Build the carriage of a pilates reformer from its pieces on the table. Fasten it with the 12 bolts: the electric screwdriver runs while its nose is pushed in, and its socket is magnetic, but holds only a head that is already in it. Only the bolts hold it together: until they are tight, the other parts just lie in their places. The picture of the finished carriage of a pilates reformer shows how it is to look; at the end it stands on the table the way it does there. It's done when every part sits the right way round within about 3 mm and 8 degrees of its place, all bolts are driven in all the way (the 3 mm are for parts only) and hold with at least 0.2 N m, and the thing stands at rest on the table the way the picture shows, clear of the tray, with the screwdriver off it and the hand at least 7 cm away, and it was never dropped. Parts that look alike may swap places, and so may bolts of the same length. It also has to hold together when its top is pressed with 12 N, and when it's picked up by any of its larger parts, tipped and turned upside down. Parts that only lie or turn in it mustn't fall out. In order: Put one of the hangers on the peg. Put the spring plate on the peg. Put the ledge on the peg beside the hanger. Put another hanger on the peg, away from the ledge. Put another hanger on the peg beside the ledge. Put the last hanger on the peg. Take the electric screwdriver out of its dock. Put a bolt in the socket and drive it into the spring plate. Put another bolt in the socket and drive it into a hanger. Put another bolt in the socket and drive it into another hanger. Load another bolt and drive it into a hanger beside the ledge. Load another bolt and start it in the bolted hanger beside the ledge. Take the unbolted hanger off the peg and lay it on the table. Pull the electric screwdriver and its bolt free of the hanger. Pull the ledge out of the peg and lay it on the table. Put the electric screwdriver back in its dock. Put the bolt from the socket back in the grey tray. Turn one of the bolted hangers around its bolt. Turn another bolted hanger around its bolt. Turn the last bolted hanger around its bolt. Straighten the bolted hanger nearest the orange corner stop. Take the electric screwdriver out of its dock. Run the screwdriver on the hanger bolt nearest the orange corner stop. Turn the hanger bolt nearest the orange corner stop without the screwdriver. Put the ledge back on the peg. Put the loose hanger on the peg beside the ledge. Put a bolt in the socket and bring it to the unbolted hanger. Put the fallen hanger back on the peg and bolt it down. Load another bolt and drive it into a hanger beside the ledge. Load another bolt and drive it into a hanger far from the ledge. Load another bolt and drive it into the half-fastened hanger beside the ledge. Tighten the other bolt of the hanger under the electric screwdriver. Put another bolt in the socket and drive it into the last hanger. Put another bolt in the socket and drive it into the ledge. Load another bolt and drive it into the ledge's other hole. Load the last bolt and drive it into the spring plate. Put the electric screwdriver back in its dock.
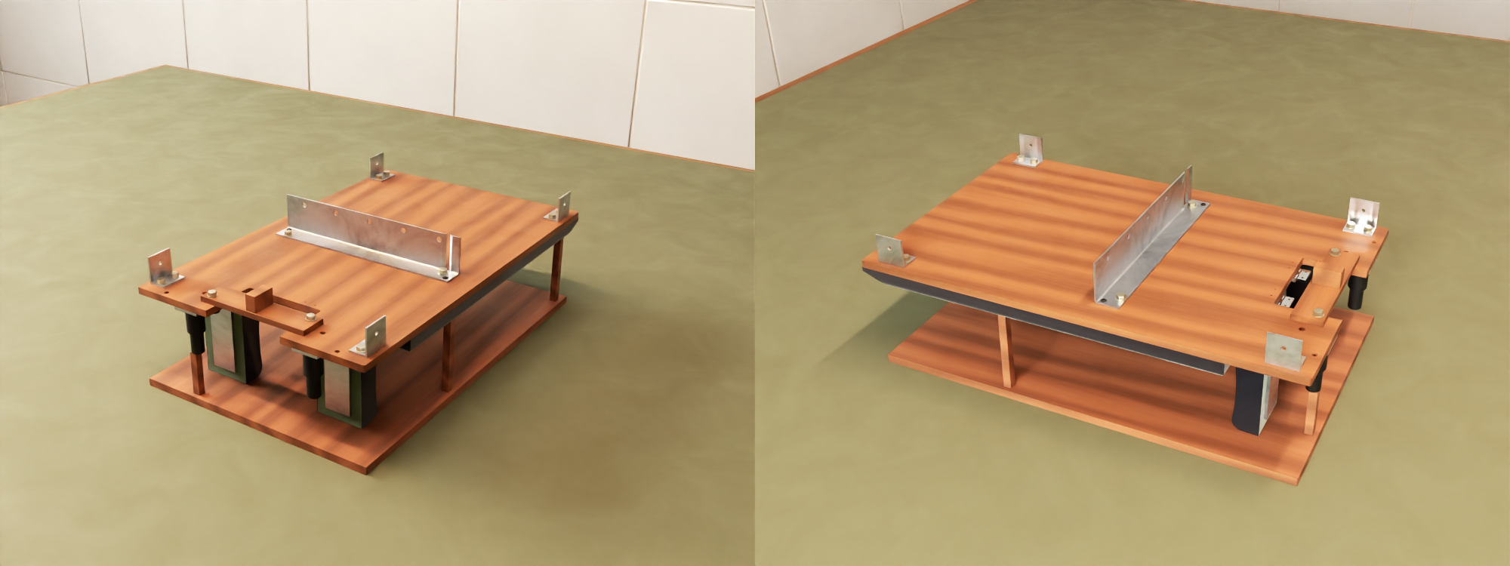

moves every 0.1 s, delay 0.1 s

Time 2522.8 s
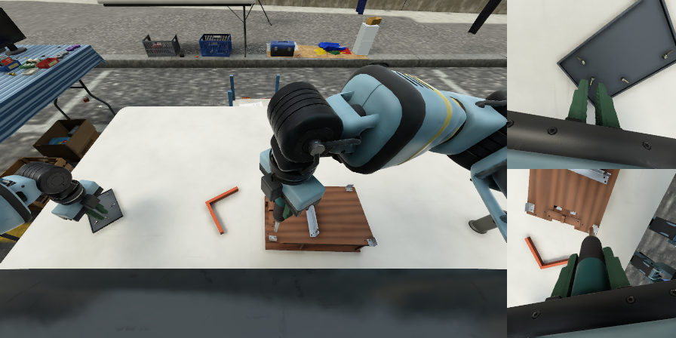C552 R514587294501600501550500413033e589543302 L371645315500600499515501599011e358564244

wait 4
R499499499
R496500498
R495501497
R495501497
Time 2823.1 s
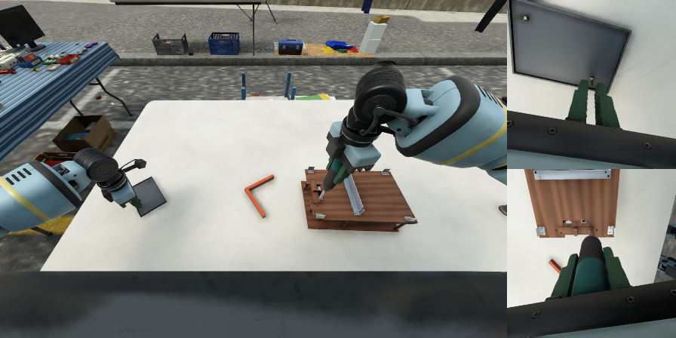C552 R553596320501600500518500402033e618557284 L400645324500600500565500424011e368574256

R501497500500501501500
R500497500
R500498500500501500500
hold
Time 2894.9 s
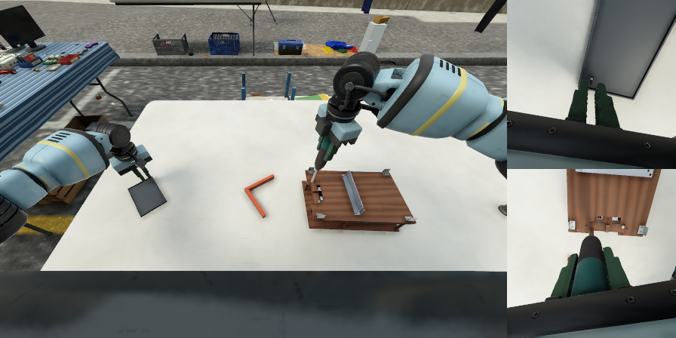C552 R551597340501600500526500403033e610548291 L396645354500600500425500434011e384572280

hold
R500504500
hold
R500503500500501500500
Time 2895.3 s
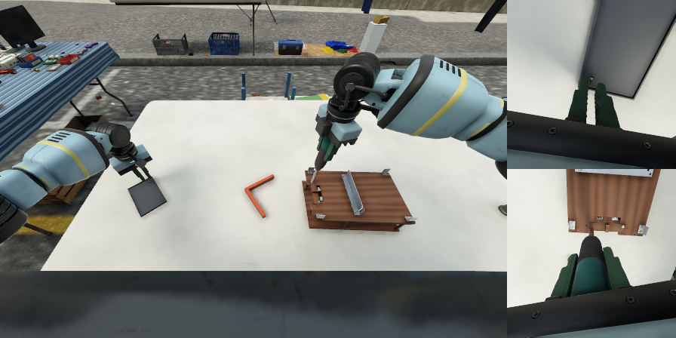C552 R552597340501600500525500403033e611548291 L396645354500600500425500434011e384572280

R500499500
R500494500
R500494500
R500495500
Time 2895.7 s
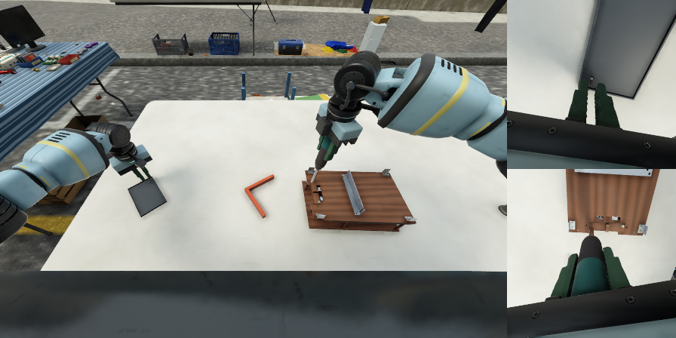C552 R552596339501600500524500403033e611548291 L396645354500600500425500434011e384572280

hold
hold
hold
hold
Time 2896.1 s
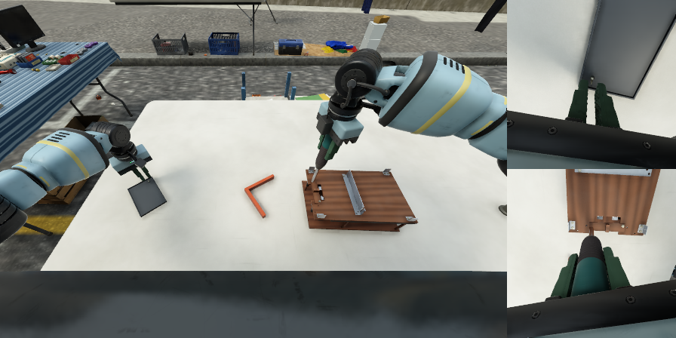C552 R552595339501600500524500403033e610547291 L396645354500600500425500434011e384572279

hold
hold
hold
hold
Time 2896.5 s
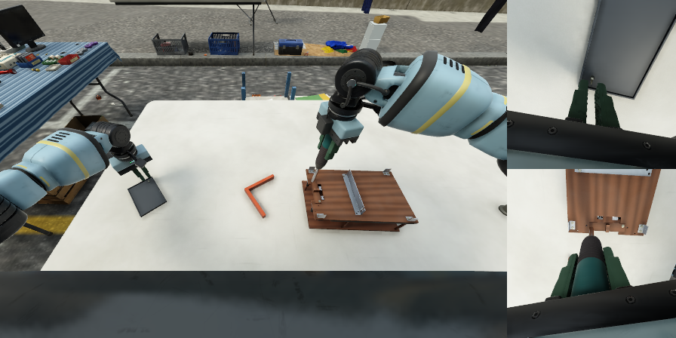C552 R552595339501600500524500403033e610547291 L396645353500600500425500434011e384572279

hold
hold
hold
hold
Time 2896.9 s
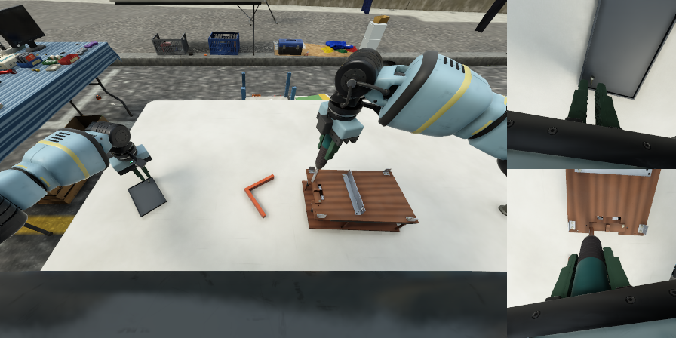C552 R552595339501600500524500403033e610547291 L396645353500600500425500434011e384572279

R499499499
R499500499
R499501500
hold
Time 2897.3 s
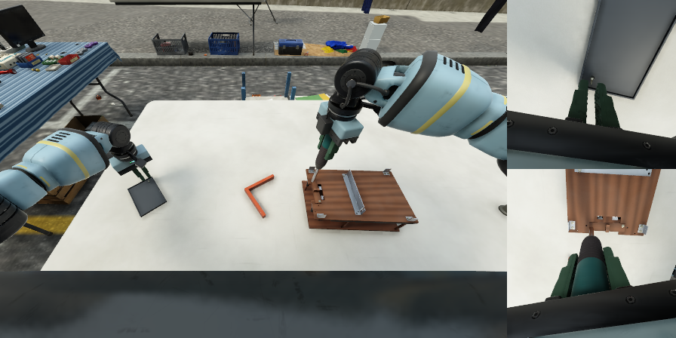C552 R552595339501600500524500403033e610547291 L396645353500600500425500434011e384572279

R500501500
hold
R500500500
hold
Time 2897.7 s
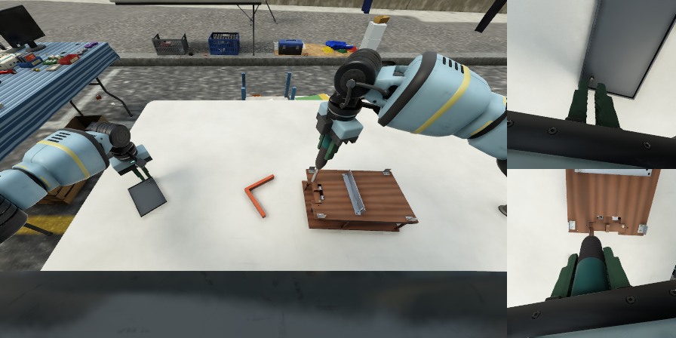C552 R552595339501600500524500403033e610547291 L396645354500600500425500434011e384572280

R499499500
hold
hold
hold
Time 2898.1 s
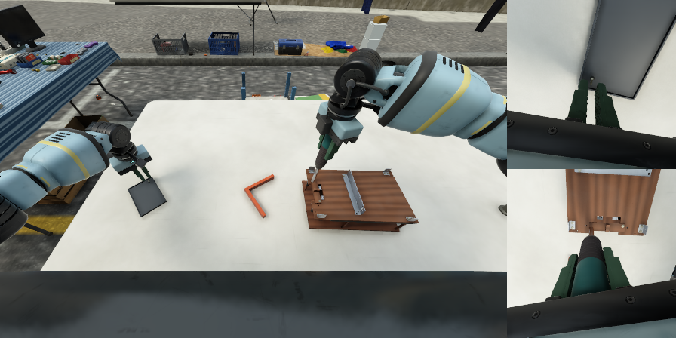C552 R551595339502600500524500403033e610547291 L396645353500600500425500434011e384572279

R500499500
hold
Re500511499
hold
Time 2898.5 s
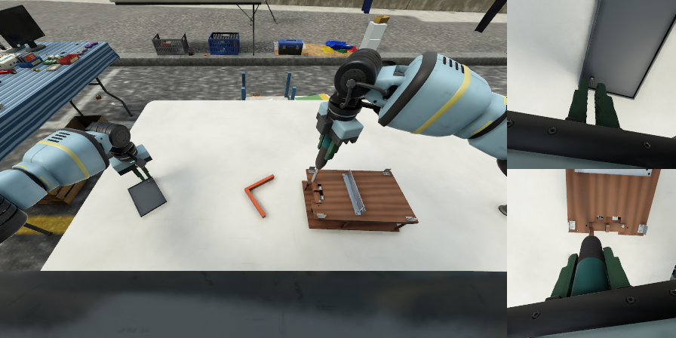C552 R552595339501600500524500403033e610549291 L396645354500600500425500434011e384572279

hold
hold
hold
hold
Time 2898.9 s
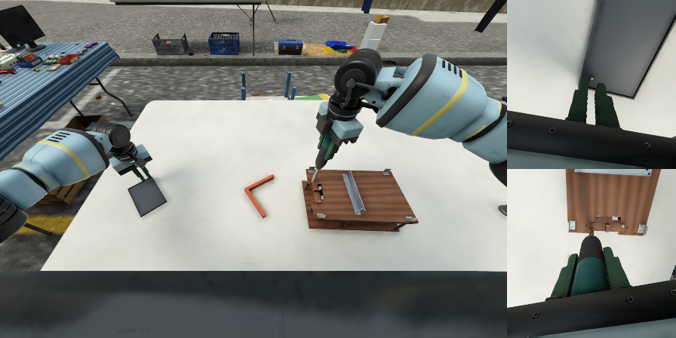C552 R552595339501600500524500403033e610550291 L396645354500600500425500434011e384572279

hold
hold
hold
hold
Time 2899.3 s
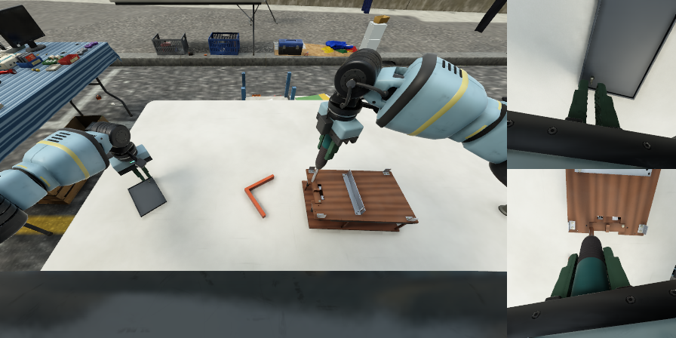C552 R552595339501600500524500403033e610550291 L396645354500600500425500434011e384572279

hold
hold
hold
hold
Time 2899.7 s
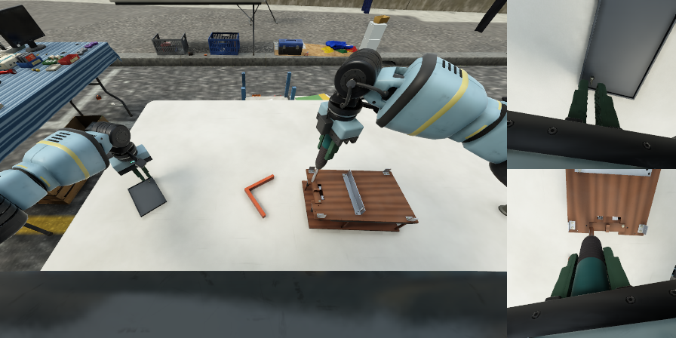C552 R552595339501600500524500403033e610550291 L396645354500600500425500434011e384572279

hold
hold
hold
hold
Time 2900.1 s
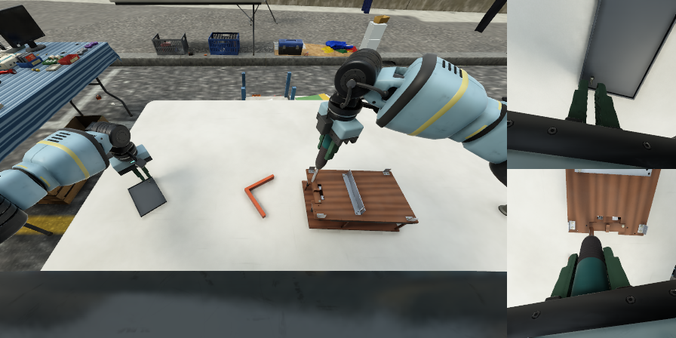C552 R552595339501600500524500403033e610550291 L396645354500600500425500434011e384572279

hold
hold
hold
hold
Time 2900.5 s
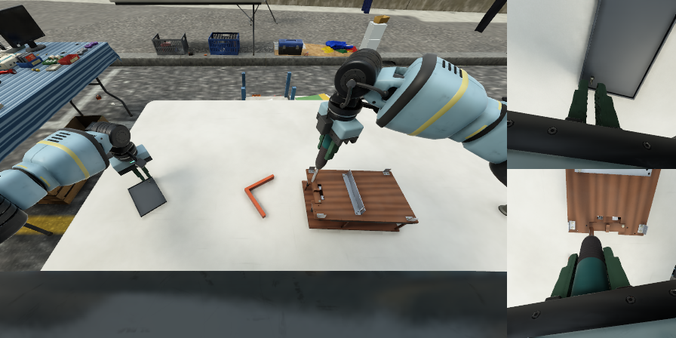C552 R552595339501600500524500403033e610550291 L396645354500600500425500434011e384572279

hold
hold
hold
hold
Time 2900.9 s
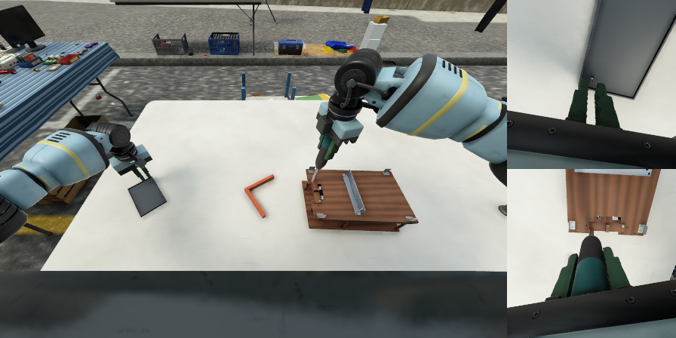C552 R552595339501600500524500403033e610550291 L396645354500600500425500434011e384572279

hold
hold
hold
hold
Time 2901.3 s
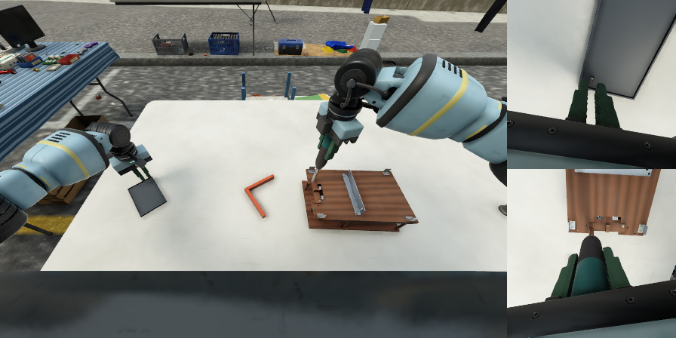C552 R552595339501600500524500403033e610550291 L396645354500600500425500434011e384572279

hold
hold
hold
hold
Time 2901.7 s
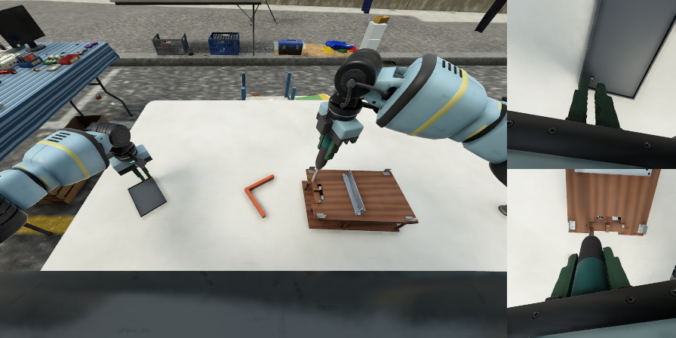C552 R552595339501600500524500403033e610550291 L396645354500600500425500434011e384572279

hold
hold
hold
hold
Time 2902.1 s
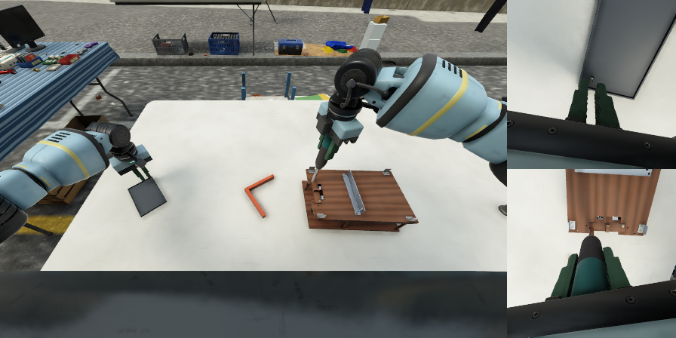C552 R552595339501600500524500403033e610550291 L396645354500600500425500434011e384572279

hold
hold
hold
hold
